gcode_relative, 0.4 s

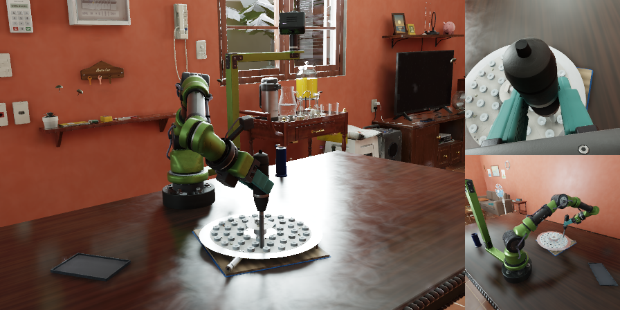R 478 -110 935, -5 78 -62, 100 7 1, 36. Camera 1256 -786 1228, -77 60 -21, 62 79 -3

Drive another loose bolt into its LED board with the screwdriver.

G91 G1 X-0.1 Y-0.1 Z-0.7 A0.0 B0.0 C0.0 S26.6
